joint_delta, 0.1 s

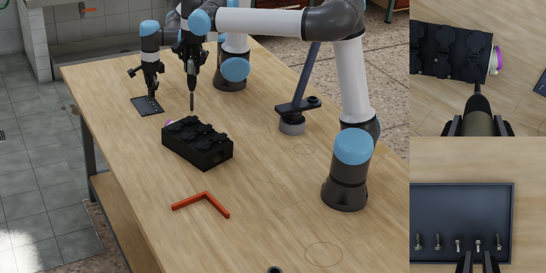R joints -21 -1 142 141 90 159, 424 -412 803, 1 1 -100, 0 -100 -1, 10. L joints 48 17 81 97 91 75, 371 -119 1040, 1 1 -100, 46 -89 -1, 34. Camera 1084 1538 1946, -35 -76 -55, -91 41 2

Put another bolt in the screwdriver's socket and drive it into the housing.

L499502507508500499490
